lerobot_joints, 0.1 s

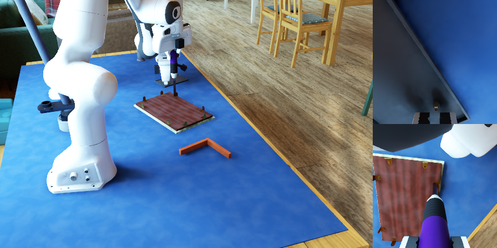R joints 37 19 12 112 -4 49 -66, 467 101 213, -1 1 -100, 89 45 0, 31. L joints 16 22 -3 150 11 8 -11, 471 288 20, 0 0 -100, -22 -98 1, 10. Camera 60 -1442 758, 25 84 -49, 96 -29 -2
{"right_j1.pos": 37.1, "right_j2.pos": 19.2, "right_j3.pos": 12.0, "right_j4.pos": 111.7, "right_j5.pos": -4.1, "right_j6.pos": 49.2, "right_j7.pos": -65.8, "right_grip.pos": 39, "left_j1.pos": 15.6, "left_j2.pos": 21.9, "left_j3.pos": -3.5, "left_j4.pos": 150.1, "left_j5.pos": 10.8, "left_j6.pos": 8.3, "left_j7.pos": -10.6, "left_grip.pos": 12}

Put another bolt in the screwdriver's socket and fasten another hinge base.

{"right_j1.pos": 37.2, "right_j2.pos": 19.1, "right_j3.pos": 11.9, "right_j4.pos": 111.8, "right_j5.pos": -4.3, "right_j6.pos": 49.1, "right_j7.pos": -65.6, "right_grip.pos": 0, "left_j1.pos": 15.5, "left_j2.pos": 22.8, "left_j3.pos": -3.2, "left_j4.pos": 149.8, "left_j5.pos": 10.9, "left_j6.pos": 7.6, "left_j7.pos": -10.6, "left_grip.pos": 12}
